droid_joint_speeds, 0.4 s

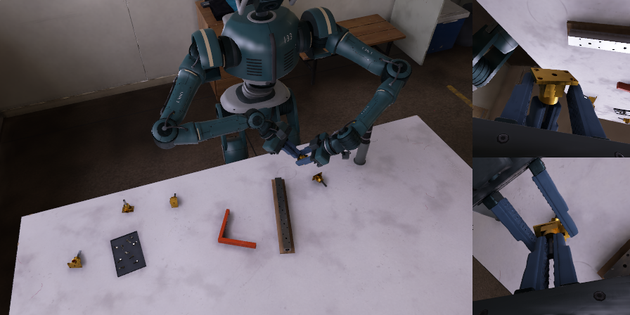R joints 61 41 -90 131 -145 51 -114, 355 14 161, 34 63 -70, 61 -71 -34, 7. L joints 78 34 -100 94 -54 64 -78, 365 31 144, -47 -54 -70, 82 -56 -11, 38. Torso joints 423. Base. Camera 1199 -412 1123, -67 16 -72, 29 96 -5

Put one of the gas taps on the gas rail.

[0.00, 0.00, 0.00, 0.00, 0.00, 0.00, 0.00, 1.00, 0.01, 0.01, 0.01, 0.00, 0.01, 0.01, 0.00, 0.58, 0.000, 0.000, 0.000, 0.000]
